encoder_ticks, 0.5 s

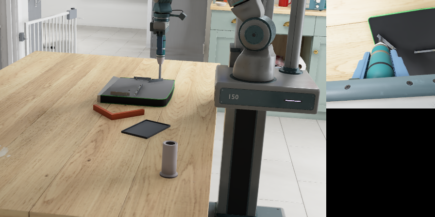R joints 105 28 -28 114 18 43 -50, -217 -359 160, -1 1 -100, 100 -5 -1, 36. Torso joints 506. Base. Camera 1964 -151 581, -95 -8 -29, -10 99 4
3239,2367,1731,3341,2251,2532,1478,36,506,0,0,2048

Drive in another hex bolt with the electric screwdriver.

3239,2371,1732,3343,2253,2525,1478,26,506,0,0,2048
